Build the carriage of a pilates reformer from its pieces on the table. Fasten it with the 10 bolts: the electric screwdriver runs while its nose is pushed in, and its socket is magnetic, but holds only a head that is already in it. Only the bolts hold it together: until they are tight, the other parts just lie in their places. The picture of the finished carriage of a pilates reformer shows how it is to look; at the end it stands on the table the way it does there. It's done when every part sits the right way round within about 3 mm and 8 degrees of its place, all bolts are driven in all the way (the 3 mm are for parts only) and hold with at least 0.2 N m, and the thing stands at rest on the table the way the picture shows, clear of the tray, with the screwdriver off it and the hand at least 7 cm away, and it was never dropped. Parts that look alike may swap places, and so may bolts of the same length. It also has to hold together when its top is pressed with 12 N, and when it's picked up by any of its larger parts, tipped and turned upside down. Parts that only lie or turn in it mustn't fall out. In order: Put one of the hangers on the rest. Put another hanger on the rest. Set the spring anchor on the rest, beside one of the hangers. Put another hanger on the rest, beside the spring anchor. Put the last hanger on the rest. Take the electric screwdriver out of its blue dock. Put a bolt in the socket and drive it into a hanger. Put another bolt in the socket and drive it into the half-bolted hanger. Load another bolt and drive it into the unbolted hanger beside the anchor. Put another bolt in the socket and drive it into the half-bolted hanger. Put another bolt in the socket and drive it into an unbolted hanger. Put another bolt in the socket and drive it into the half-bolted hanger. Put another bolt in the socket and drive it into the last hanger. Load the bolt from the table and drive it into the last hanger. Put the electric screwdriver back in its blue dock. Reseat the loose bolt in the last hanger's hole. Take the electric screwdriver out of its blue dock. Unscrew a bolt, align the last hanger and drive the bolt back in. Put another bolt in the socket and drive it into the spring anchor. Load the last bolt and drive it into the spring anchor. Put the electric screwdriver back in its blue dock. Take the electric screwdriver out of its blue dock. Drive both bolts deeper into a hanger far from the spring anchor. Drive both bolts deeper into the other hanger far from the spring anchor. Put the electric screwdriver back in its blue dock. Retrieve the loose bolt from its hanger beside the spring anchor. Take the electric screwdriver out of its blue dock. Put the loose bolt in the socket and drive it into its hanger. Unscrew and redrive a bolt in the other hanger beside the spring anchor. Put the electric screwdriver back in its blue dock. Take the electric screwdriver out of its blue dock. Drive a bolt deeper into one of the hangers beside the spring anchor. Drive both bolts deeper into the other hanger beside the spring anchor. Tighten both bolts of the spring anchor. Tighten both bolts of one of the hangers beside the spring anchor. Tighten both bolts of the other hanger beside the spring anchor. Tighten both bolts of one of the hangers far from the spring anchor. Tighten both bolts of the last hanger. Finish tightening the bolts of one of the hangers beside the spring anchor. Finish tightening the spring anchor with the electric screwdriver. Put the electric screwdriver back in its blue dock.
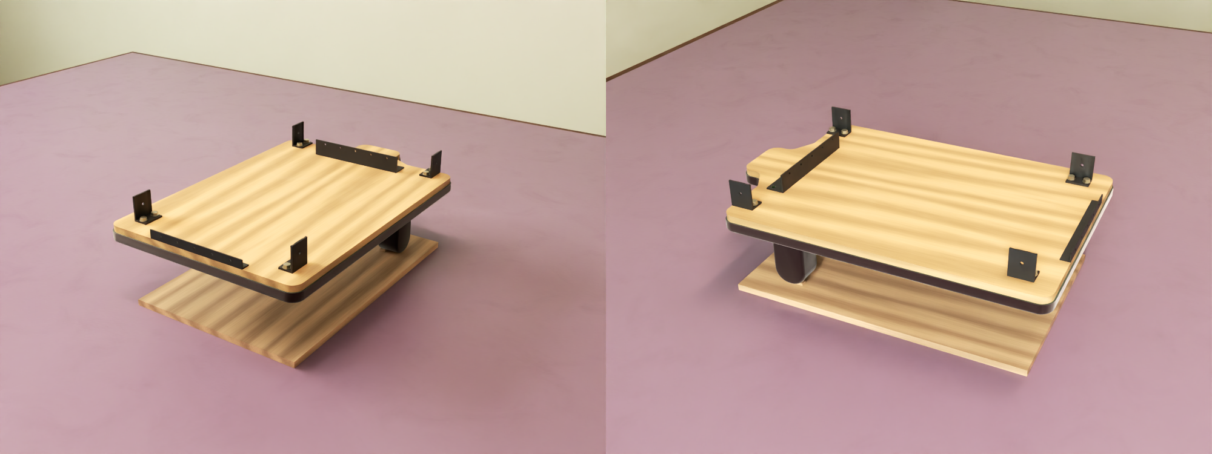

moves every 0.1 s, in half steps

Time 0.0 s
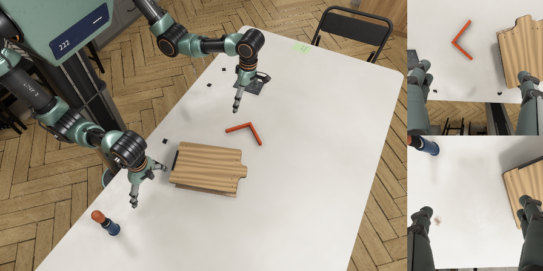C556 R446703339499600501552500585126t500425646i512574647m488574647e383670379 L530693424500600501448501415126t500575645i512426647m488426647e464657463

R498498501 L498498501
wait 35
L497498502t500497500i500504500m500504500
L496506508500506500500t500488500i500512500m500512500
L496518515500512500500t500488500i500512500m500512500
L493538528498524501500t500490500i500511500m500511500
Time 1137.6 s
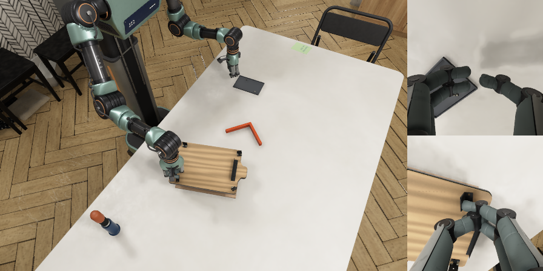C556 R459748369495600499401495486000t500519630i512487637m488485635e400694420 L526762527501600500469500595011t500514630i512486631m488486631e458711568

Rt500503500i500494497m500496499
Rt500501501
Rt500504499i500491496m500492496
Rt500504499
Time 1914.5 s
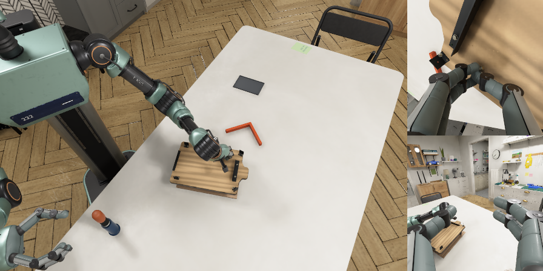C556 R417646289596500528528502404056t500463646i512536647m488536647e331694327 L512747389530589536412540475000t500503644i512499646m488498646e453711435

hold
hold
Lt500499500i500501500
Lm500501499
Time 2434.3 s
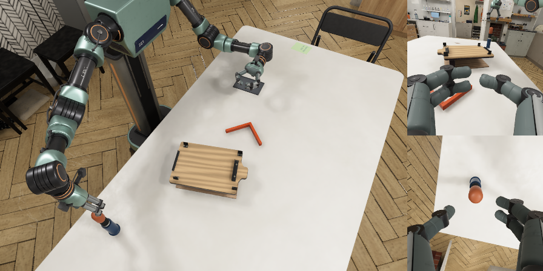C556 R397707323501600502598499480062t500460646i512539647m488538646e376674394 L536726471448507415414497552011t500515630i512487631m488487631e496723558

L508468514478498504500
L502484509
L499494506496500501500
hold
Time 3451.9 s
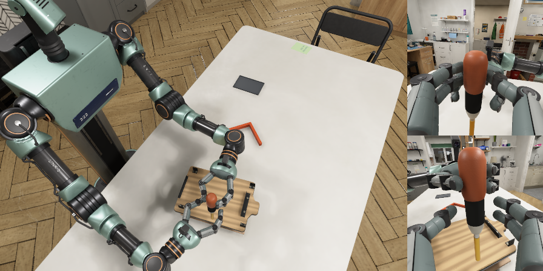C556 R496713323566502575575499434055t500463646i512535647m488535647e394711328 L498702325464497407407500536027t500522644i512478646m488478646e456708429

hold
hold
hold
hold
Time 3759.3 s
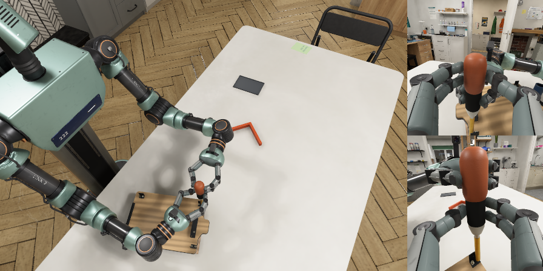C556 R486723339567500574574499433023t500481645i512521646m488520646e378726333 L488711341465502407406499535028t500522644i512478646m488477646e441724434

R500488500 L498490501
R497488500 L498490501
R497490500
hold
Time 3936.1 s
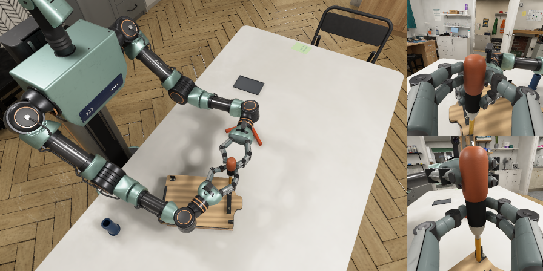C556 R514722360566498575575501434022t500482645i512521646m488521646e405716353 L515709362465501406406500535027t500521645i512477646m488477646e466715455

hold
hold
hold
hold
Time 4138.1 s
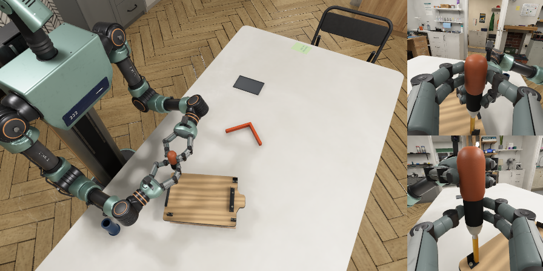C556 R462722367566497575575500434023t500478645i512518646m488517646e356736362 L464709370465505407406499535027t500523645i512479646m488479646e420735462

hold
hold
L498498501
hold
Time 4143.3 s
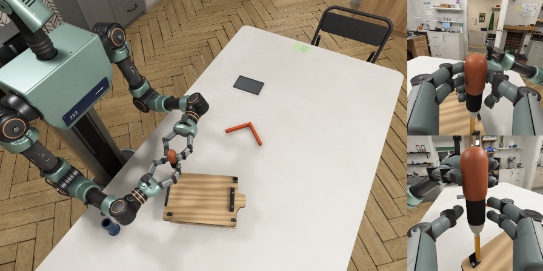C556 R461719367566499575575501434034t500474645i512525647m488525647e356736362 L464706369464506407407499536027t500523645i512479646m488479646e421734461

Rt500505500i500495500m500495500
Rt500505500i500495500m500495500
Rt500505500i500495500m500495500
Rt500503499i500498499m500497499
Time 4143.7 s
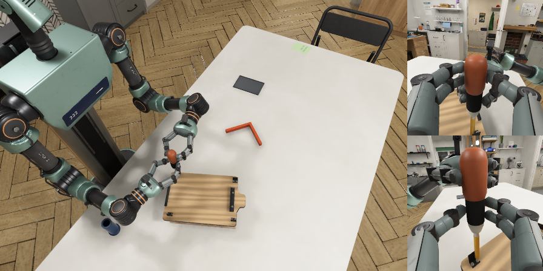C556 R462719367566499575575501434026t500478646i512522647m488521647e356736362 L464706369464506407407499536027t500523645i512479646m488479646e422734460

Rt500515494i500488496m500488496 Lm500528488
Rt500527487i500478491m500478491
Rt500532482i500474488m500473488
Rt500531483i500474489
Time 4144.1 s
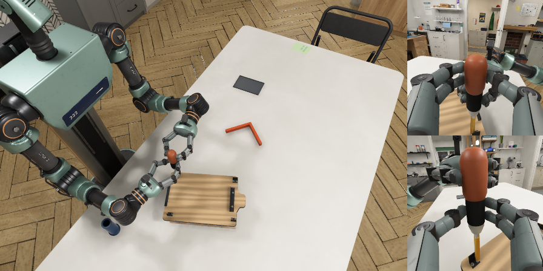C556 R462719367566499575575501434023t500481644i512521646m488520646e356736362 L464706369464506407407499536027t500523645i512479646m488479646e421734460

Rt500531483i500474489
hold
hold
hold
hold
hold
hold
hold
hold
hold
hold
Rt500531484
hold
hold
hold
hold
Rm500473488
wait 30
L497498502
R496500501 L497500502
R496502501
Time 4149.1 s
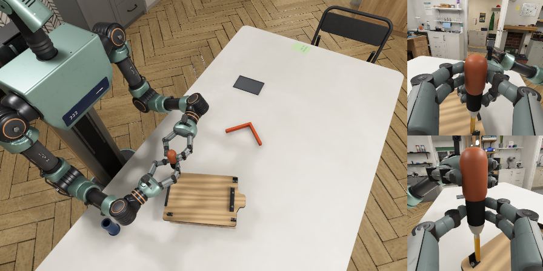C556 R461719367566499575575501434023t500481644i512521646m488520646e356736362 L464707369465506407406499535027t500523645i512479646m488479646e421734460

R498502501 L498502501
R498502501
R498502501 L498502501
R498502501t500530484 L498502501
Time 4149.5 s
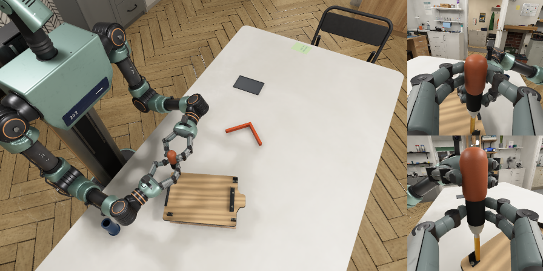C556 R462720367566499575575501434023t500481644i512520646m488520646e355736362 L464708369465506407407499535027t500523645i512479646m488479646e421734461

R498502501 L498502501
R498502501 L498502501
R498502501 L500502503
R498504501 L500502503
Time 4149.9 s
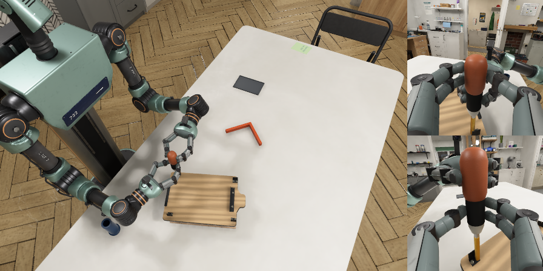C556 R462721367566499575575501434023t500481644i512520646m488520646e355736362 L464708369465506407407499535027t500523645i512479646m488479646e421735461

R497504502 L497504502
R497508502 L497506502
R498512501 L498510501
R498510501 L500508500
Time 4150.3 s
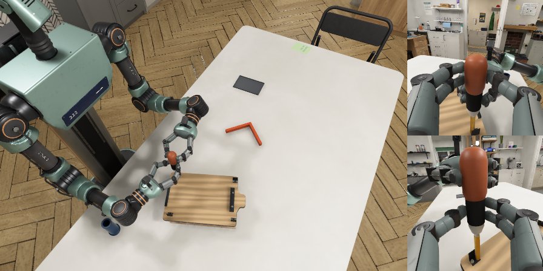C556 R461722367566499575575501434023t500481644i512520646m488520646e355736362 L464710369465506407407499535027t500523645i512479646m488479646e420735461

hold
R498500501 L498498501
R498496501 L498494501
R498494501 L498492501
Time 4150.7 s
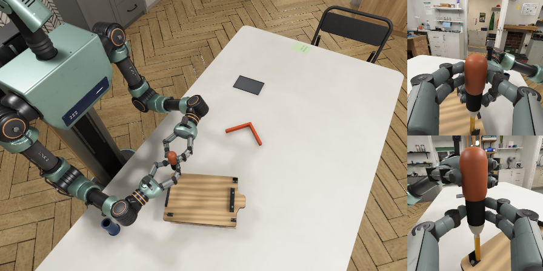C556 R462722367566499575575501434023t500481644i512520646m488520646e355736362 L464709369465506407406499535027t500523645i512479646m488479646e420735461

L498492501
hold
R498498501
hold
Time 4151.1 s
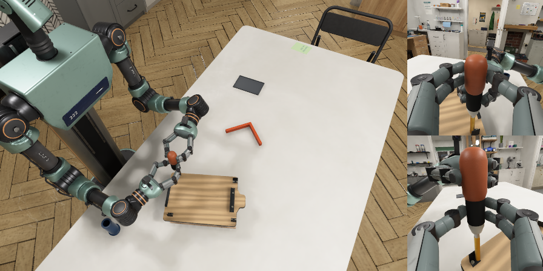C556 R462722367566499575575501434023t500481644i512520646m488520646e355736362 L464709369465506407406499535027t500523645i512479646m488479646e421735461

hold
hold
hold
hold
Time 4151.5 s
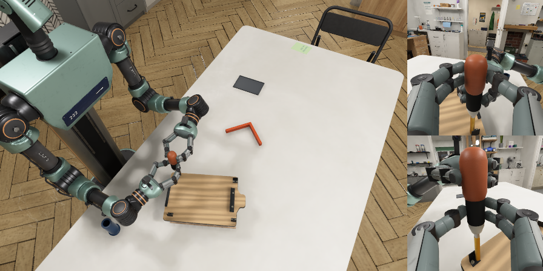C556 R462722367566499575575501434023t500481644i512520646m488520646e355736362 L464709369465506407406499535027t500523645i512479646m488479646e421735461

hold
Rt500529486m500474489
R498498501500496500500t500515495i500487496m500487496 L498496501500496500500
R500498500500488500500t500499500i500500501m500500501 L497494502500490500500
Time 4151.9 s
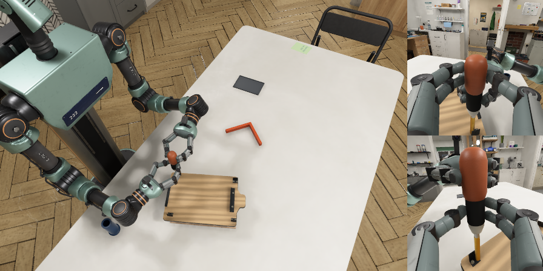C556 R462722367565499576576501435024t500480645i512521646m488520646e356736362 L464709369466506406406499534027t500523645i512479646m488479646e420735461

R498496501500488500500t500498500i500502500m500501500 L497494502500490500500
Rt500498500i500503500m500503500
R498496504500498500500t500498499i500504499m500504499 L498494501499498498500
Rt500493500i500507500m500508500 L497494502
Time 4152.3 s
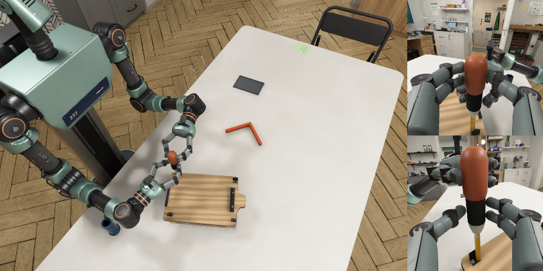C556 R462722367561499579579501439031t500477645i512524646m488524646e358736360 L464709370470506405405500530027t500523645i512479646m488479646e418735462

R498494501t500492500m500507500
Rt500494501m500505500 L498494501
R498494501m500502500 L498494501
R498494501 L498494501
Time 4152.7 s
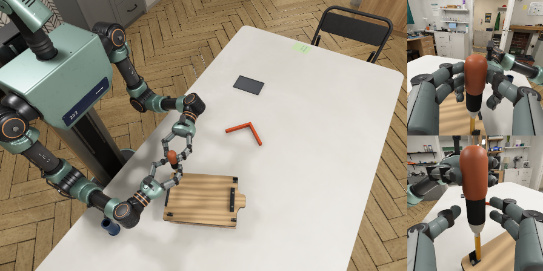C556 R462721367561499579579501439043t500470645i512529646m488530646e358736360 L464708370470506405405500530027t500523645i512479646m488479646e418735462

R498492501t500499500 L498494501
L498494501
R498494501500502500500 L498492501500502500500
R497494502500506500500 L498492501500506500500
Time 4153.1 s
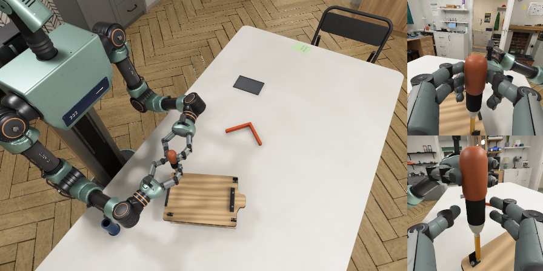C556 R462720367562499578578501438044t500469645i512530646m488530646e358736360 L464707369469506405405500531027t500523645i512479646m488479646e418735461

R497492502500508500500 L498492501500508500500
R497492502500508500500 L500492503500508500500
R497494502500506500500 L501494502500506500500
R497496502
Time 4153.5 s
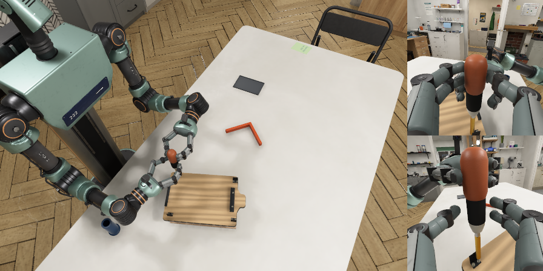C556 R461719367566499575575501434044t500469645i512530646m488530646e356736362 L464706370465506407406499535027t500523645i512479646m488479646e421734461

hold
hold
hold
hold
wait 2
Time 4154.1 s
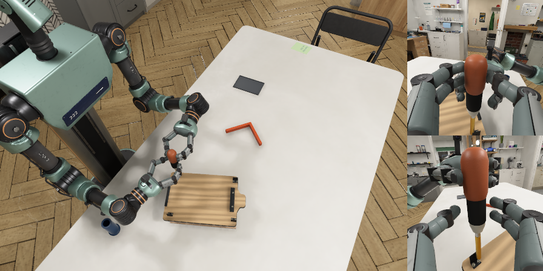C556 R461719367566499575575501434044t500469645i512530646m488530646e356736362 L464706370465506407406499535027t500523645i512479646m488479646e422734461

hold
hold
hold
hold
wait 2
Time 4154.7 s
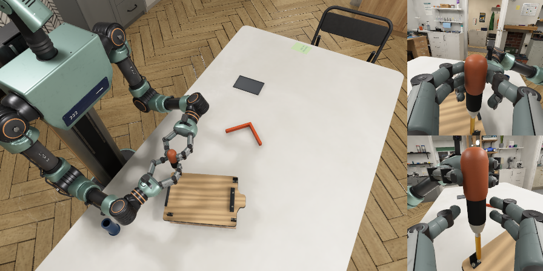C556 R461719367566499575575501434044t500469645i512530646m488530646e356736362 L464706370465506407406499535027t500523645i512479646m488479646e422734461

hold
hold
hold
hold
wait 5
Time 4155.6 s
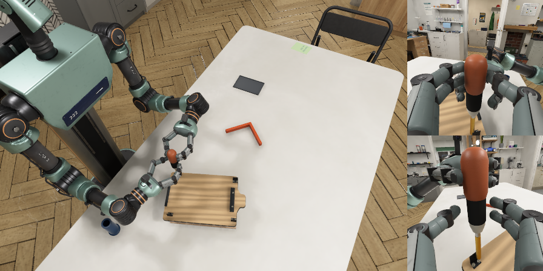C556 R461719367566499575575501434044t500469645i512530646m488530646e356736362 L464706370465506407406499535027t500523645i512479646m488479646e422734461

hold
R498496501
hold
R500498500t500505500i500495500m500495500
R500500500 L497498500
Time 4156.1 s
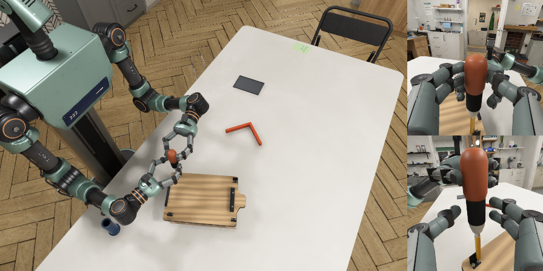C556 R462719367566499575575501434040t500471645i512528646m488528646e356736362 L464706370465506407406499535027t500523645i512479646m488479646e422734461

R499500498 L499498498
Rt500505500i500495500m500495500
Rt500505500i500496500m500495500
Ri500496500
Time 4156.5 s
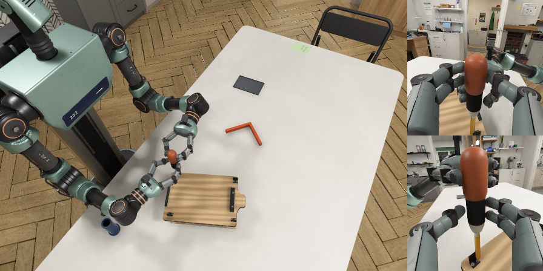C556 R462719367566499575575501434029t500477645i512523647m488523647e356736361 L464706369465506407407499535027t500523645i512479646m488479646e422734460

Rt500505500i500501500m500495500
Rt500505500i500501500m500501500
Rt500504499i500496499m500496499
Rt500516493i500485496m500486495
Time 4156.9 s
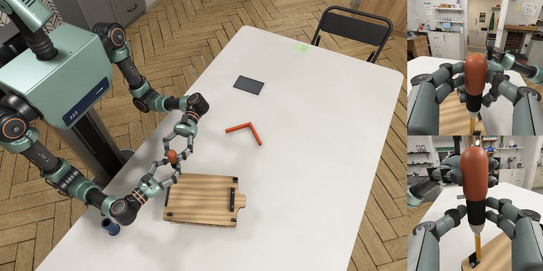C556 R462719367566499575575501434026t500480646i512523647m488523647e356736361 L464706369465506407406499535027t500523645i512479646m488479646e422734460

Rt500527486i500476491m500475490
Rt500531483i500473489m500472488
Rt500531483i500473489m500472488
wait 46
R497500502 L497498502
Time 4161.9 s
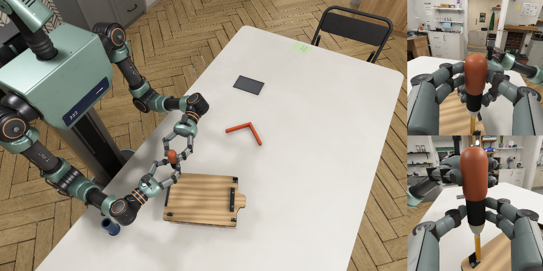C556 R462719367566499575575501434023t500481645i512521646m488521646e356736362 L464706369465506407406499535027t500523645i512479646m488479646e422734460

R495500504 L495498504
hold
R497500502 L497498502
R498502501 L498500501
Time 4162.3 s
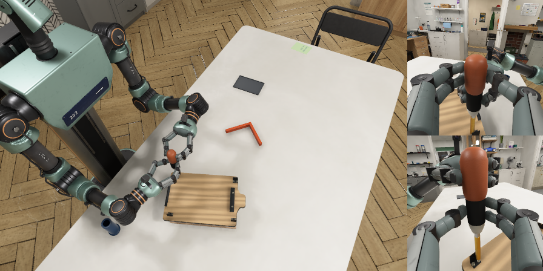C556 R461719367566499575575501434023t500481645i512521646m488521646e355736362 L464706369465506407406499535027t500523645i512479646m488479646e421734461

R498504501 L498502501
L498502501
R498502501 L498502501
R498502501
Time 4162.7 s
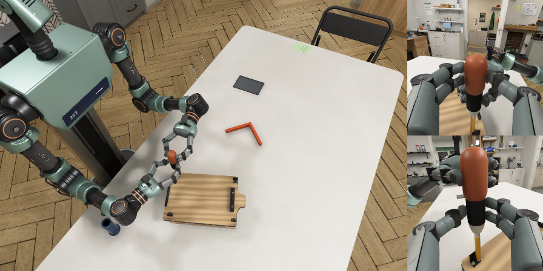C556 R461720367566499575575501434023t500481645i512521646m488521646e355736362 L464707369465506407406499535027t500523645i512479646m488479646e421735461

R498502501 L498502501
R497502500
R497504500 L497502500
R498506501 L497504500
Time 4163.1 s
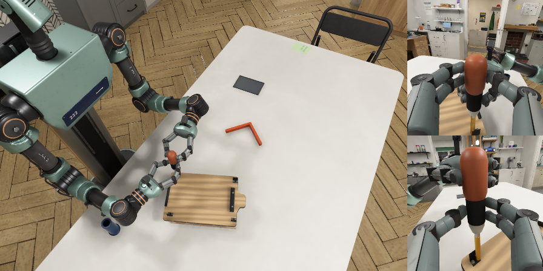C556 R461721367566499575575501434023t500481645i512521646m488521646e355736362 L464708369465506407406499535027t500523645i512479646m488479646e421735461

R498506501 L497506502
R498510501500500500500 L498508504
R498512501 L500510503
hold
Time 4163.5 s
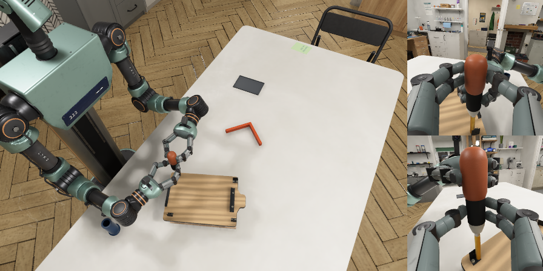C556 R461723367566498575575501434023t500481645i512521646m488521646e355736362 L464710370465506407406500535027t500523645i512479646m488479646e420735461

hold
R498500501 L500498500
R498496501 L498494501
R498494501t500530484 L498492501
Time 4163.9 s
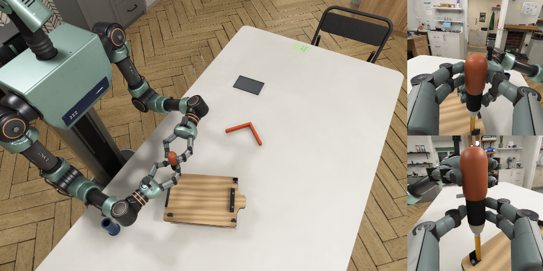C556 R461723367566498575575501434023t500481645i512521646m488521646e355736362 L464710369465506407406499535027t500523645i512479646m488479646e420735461

R498494501 L498492501
hold
hold
hold
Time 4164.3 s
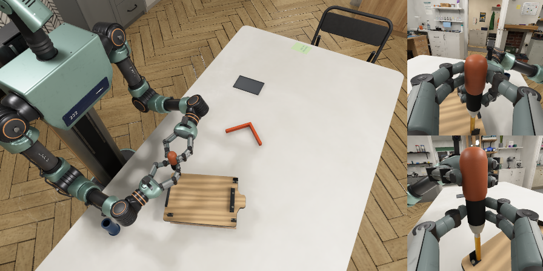C556 R461722367566499575575501434023t500481645i512521646m488521646e355736362 L464709369465506407406499535027t500523645i512479646m488479646e420735461

hold
hold
hold
hold
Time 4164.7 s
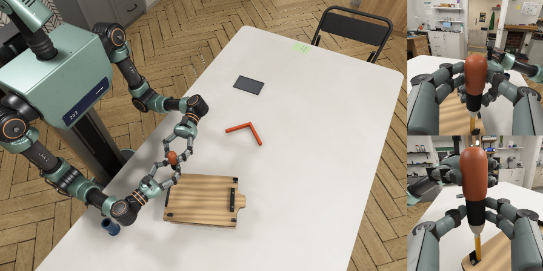C556 R461722367566499575575501434023t500481645i512521646m488521646e355736362 L464709369465506407406499535027t500523645i512479646m488479646e420735461

hold
Rt500526487i500477491m500476491 L498496501
R498498501500494500500t500512496i500490497m500490497 L497496502500496500500
R498496501500488500500t500499500i500501500m500501500 L497494502500490500500
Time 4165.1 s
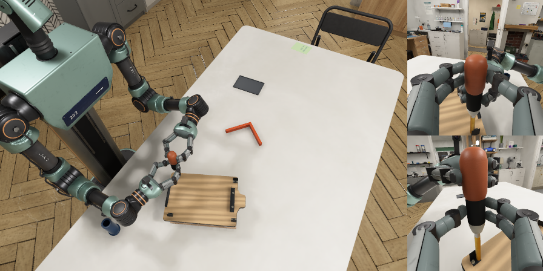C556 R461722367565499576576501435023t500481645i512521646m488521646e356736362 L464709369466506406406499534027t500523645i512479646m488479646e420735461

R498496501500488500500t500498500i500502500m500502500 L497494502500490500500
Rt500497500i500503500m500503500
R497496502t500497500i500503500m500503500 L498494501
R498494501t500492500i500507500m500507500
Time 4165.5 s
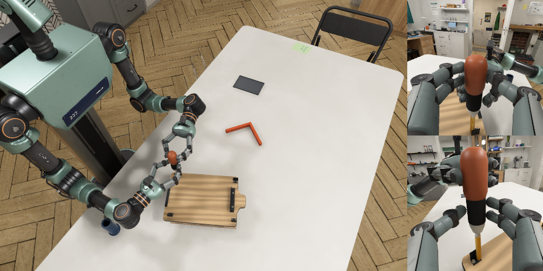C556 R461722367561499579579501439030t500477645i512525646m488524646e358736360 L464709369470506405405499530027t500523645i512479646m488479646e418735462

Rt500492500 L498494501
R498494501i500504500m500504500
L498492501
R498494501
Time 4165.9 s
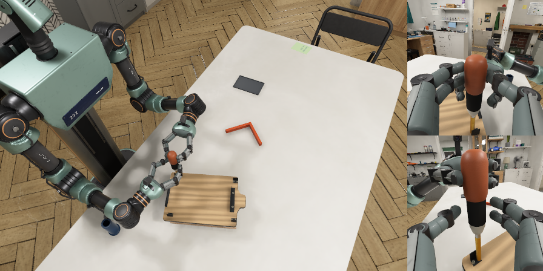C556 R461721367561499579579501439043t500470645i512530647m488530647e358736360 L464708369470506405405499530027t500523645i512479646m488479646e418735462

R498494501 L497492502
R498494501 L497494502
R497494502500504500500 L498492501500502500500
R497492502500506500500 L498490501500504500500
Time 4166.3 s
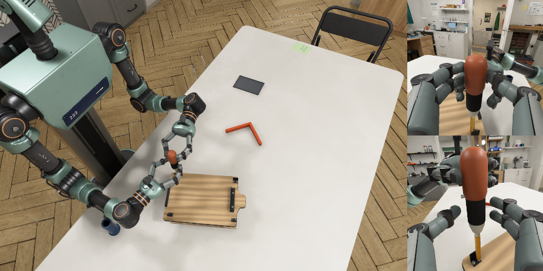C556 R461720367562499578578501438043t500469645i512530647m488530647e358736360 L464707369469506405405499531027t500523645i512479646m488479646e418735461

R497492502500508500500 L498490501500508500500
R497492502500508500500 L498490501500508500500
R497494502500506500500 L500494500500506500500
L498496501
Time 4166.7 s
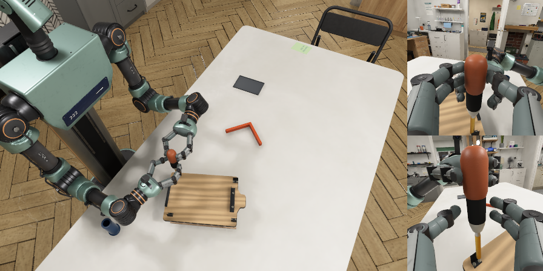C556 R461719367566499575575501434043t500469645i512530647m488530647e355736362 L464706369465506407406499535027t500523645i512479646m488479646e421734460

R498498501
hold
hold
hold
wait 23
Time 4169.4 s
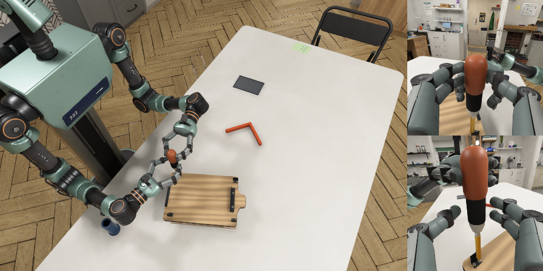C556 R461719367566499575575501434043t500469645i512530647m488530647e355736362 L464706369465506407407499536027t500523645i512479646m488479646e421734460

hold
hold
hold
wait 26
R494498502 L493498500
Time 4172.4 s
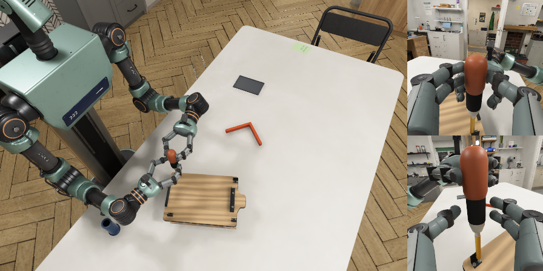C556 R461719367566499575575501434043t500469645i512530647m488530647e355736362 L464706369465506407407499535027t500523645i512479646m488479646e421734460

R490498503502500499500t500502500i500498500m500498500 L486498501
R484498502t500504500i500495500m500495500 L480498500
R483498500 L483498500
R487498500t500504500i500495500m500495500 L487498500
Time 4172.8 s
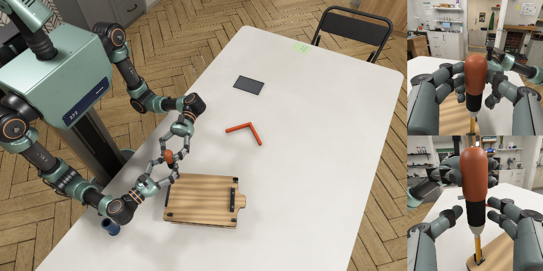C556 R458719367566498575575502434036t500473645i512526647m488526646e353737362 L461706369465506407406499535027t500523645i512479646m488479646e419735460

Rt500504500i500495500m500495500
Rt500504500i500495500m500495500
Rt500504500i500495500m500495500
Rt500504500i500498500m500495500
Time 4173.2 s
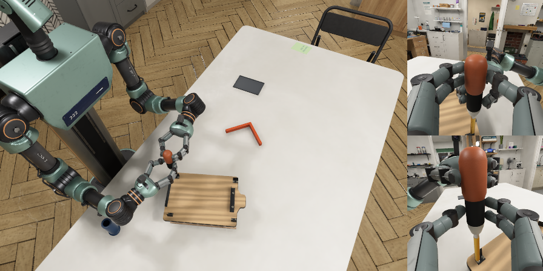C556 R458719367566498575575502434027t500477645i512522647m488521647e352737361 L461706369465506407407499536027t500523645i512479646m488479646e418735459

R497498502t500504501i500501500m500501500
Rt500509497i500492497m500492497
Rt500521491i500481493m500482493
Rt500531483i500472488m500472488
